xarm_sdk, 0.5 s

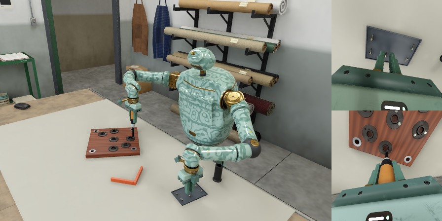R 467 -229 153, 1 0 -100, 0 -100 0, 31. L 541 343 34, -1 0 -100, -98 18 1, 15. Base. Camera 1249 939 863, -61 -68 -42, -75 66 4
right.set_servo_cartesian([466.6, -229.0, 153.1, -179.8, -0.9, 0.3])
right.set_gripper_position(240)
left.set_servo_cartesian([540.7, 342.7, 34.4, 179.6, 0.1, -100.2])
left.set_gripper_position(112)
base.move(0.0, 0.0, 0.0)

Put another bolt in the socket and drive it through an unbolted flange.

right.set_servo_cartesian([466.2, -229.2, 148.5, -180.0, -0.6, 0.3])
right.set_gripper_position(2)
left.set_servo_cartesian([541.0, 342.4, 34.2, 179.6, 0.1, -100.2])
